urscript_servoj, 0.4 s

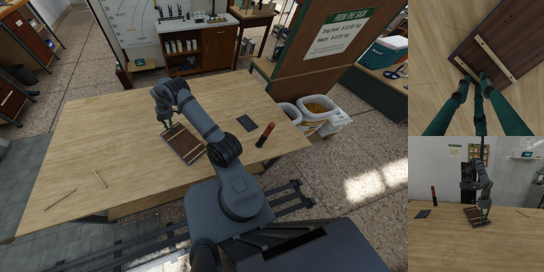R joints -4 -21 62 69 -15 57 -107, 642 209 36, 0 0 -100, -90 -45 0, 27. Torso joints 740. Base. Camera 8 148 802, 54 -16 -83, -29 -96 0
servoj([-0.0621, -0.3728, 1.0886, 1.2017, -0.2607, 0.9934, -1.8640])
rq_move(201)
set_torso([0.740])
set_base([0.000, 0.000, 0.0000])

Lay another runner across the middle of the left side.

servoj([-0.0803, -0.3749, 1.0319, 1.2009, -0.2819, 1.0604, -1.8635])
rq_move(143)
